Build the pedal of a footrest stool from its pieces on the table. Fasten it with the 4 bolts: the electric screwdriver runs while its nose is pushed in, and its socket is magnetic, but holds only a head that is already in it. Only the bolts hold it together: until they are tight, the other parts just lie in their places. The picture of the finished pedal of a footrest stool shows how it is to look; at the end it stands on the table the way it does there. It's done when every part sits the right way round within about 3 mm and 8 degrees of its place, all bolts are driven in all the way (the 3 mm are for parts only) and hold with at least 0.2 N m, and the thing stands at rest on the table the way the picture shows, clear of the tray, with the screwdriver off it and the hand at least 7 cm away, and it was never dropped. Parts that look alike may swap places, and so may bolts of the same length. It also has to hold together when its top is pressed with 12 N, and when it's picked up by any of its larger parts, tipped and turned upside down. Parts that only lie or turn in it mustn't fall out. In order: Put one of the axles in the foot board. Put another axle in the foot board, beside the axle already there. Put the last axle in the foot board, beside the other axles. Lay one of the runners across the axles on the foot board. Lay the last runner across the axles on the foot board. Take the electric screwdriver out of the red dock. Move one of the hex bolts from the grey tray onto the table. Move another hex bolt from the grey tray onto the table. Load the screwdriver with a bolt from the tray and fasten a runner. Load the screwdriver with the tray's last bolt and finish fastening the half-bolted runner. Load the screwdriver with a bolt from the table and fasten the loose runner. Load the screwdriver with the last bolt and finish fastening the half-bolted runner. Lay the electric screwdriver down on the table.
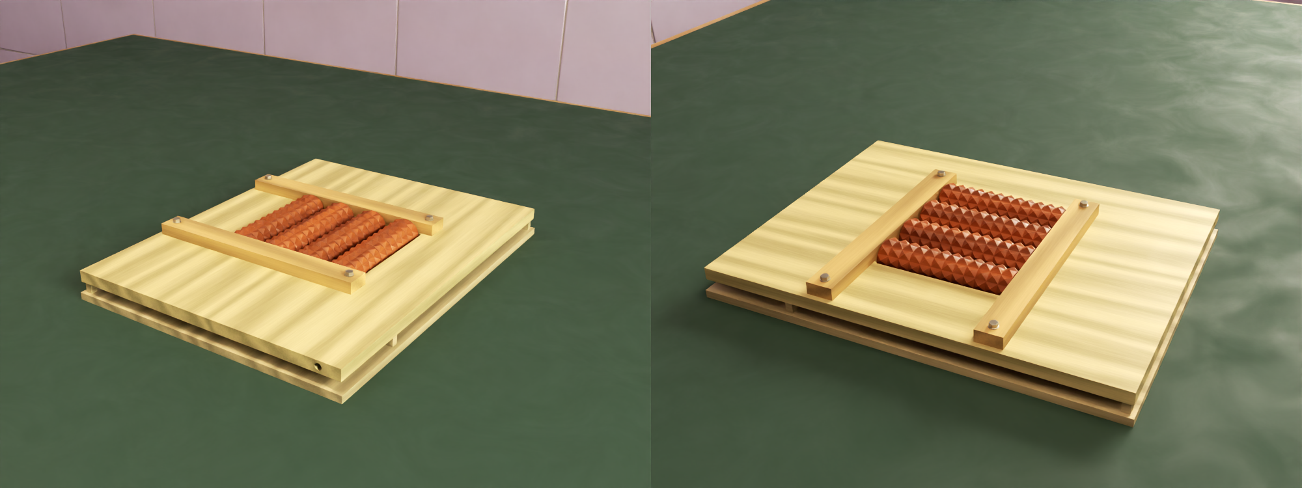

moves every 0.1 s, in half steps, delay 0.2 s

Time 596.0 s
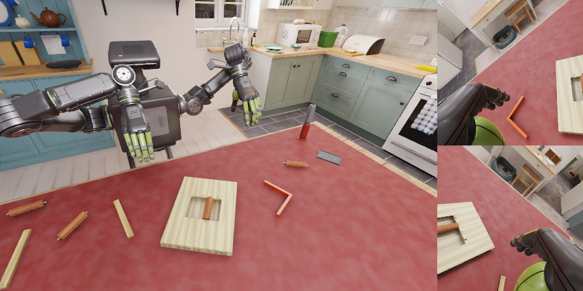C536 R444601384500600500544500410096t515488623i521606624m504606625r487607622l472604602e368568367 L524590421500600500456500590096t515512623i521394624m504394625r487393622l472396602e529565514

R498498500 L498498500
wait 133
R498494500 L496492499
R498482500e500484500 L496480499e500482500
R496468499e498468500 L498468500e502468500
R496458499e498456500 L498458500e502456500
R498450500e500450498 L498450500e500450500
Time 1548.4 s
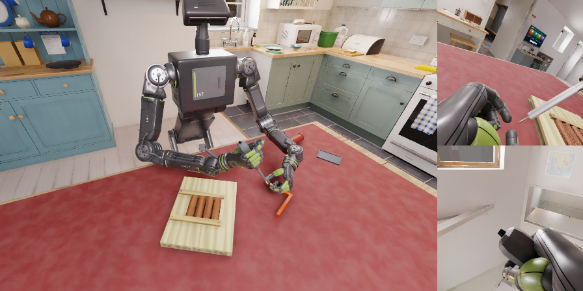C536 R539600394574442534526477406000t515550623i516560624m506543578r490538574l478536571e428637425 L553652390413539470474514595003t517466607i518440608m507457575r490460566l479461559e569641499

hold
hold
hold
hold
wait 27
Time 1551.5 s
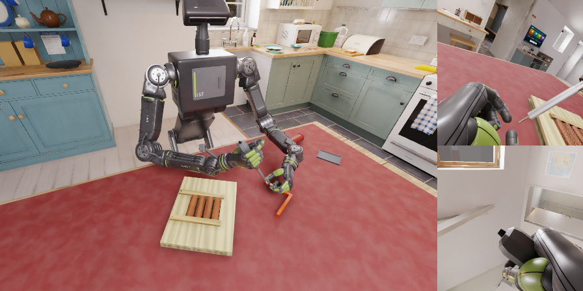C536 R539600394574442534526477406000t515550623i516560624m506543578r490538574l478536571e428637425 L553652390413539470474514595003t517466607i518440608m507457575r490460566l479461559e569641499

hold
hold
hold
hold
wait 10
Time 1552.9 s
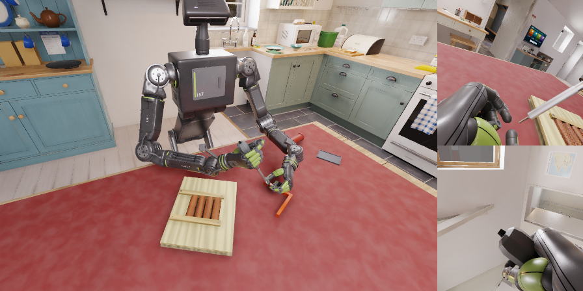C536 R539600394574442534526477406000t515550623i516560624m506543578r490538574l478536571e428637425 L553652390413539470474514595003t517466607i518440608m507457575r490460566l479461559e569641499

hold
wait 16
R488496498499500504500
R468498487498502510500
R445500477499504514500 L488496498501502496500
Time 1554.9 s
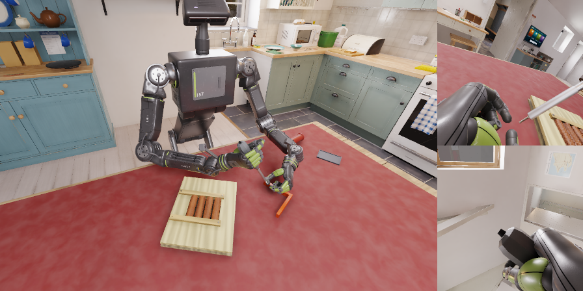C536 R539600394574442534526477406000t515550623i516560624m506543578r490538574l478536571e428637425 L553652390413539470474514595003t517466607i518440608m507457575r490460566l479461559e569641499

R427500469498506520500 L465494489500504488500
R413498464497506524500 L443494478500506482500
R410498462499506524500 L426494471499508475500
R410502462499508524500 L419492468500510471500
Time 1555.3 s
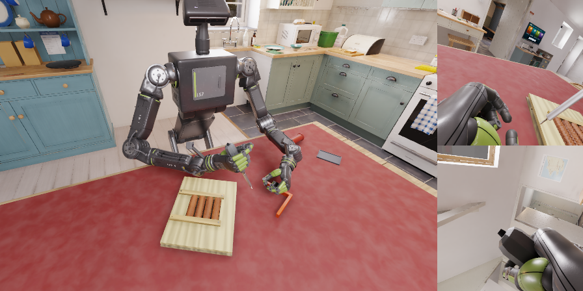C536 R526601388582452532525480405000t515550623i516560624m506543578r490538574l478536571e416634424 L549652388415544472477515596003t517466607i518440608m507457575r490460566l479461559e568641498

R410502462497508524500 L415492467500510471500
R412500460499506524500 L415494467498510469500
R414498462499506524500 L413494466498510469500e496480448
R418498463499508524500 L413494466498510469500e509466443
